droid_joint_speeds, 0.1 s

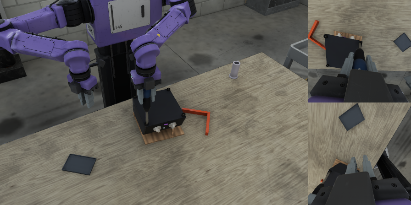R joints 102 77 81 119 -50 -111 136, 430 -322 233, 0 1 -100, -86 -52 -1, 20. L joints 103 -16 76 44 -36 -106 83, 534 -129 255, 0 1 -100, -15 -99 -1, 34. Torso joints 761. Base. Camera 1193 -460 919, -64 35 -68, 48 88 1

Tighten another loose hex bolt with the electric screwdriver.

[0.00, 0.00, 0.00, 0.01, 0.00, -0.01, 0.01, 0.79, 0.01, 0.02, 0.00, 0.04, 0.00, 0.01, 0.01, 1.00, 0.000, 0.000, 0.000, 0.00]
